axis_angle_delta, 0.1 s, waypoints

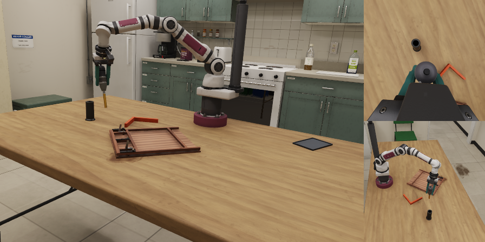R 375 -375 199, -18 -26 -95, -88 47 4, 35. Camera 1334 661 406, -82 -51 -26, -54 84 5

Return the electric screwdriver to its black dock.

position: -0.4 -5.0 2.0; rotation: -0.82 0.25 0.52 7.7; gripper: 2.5
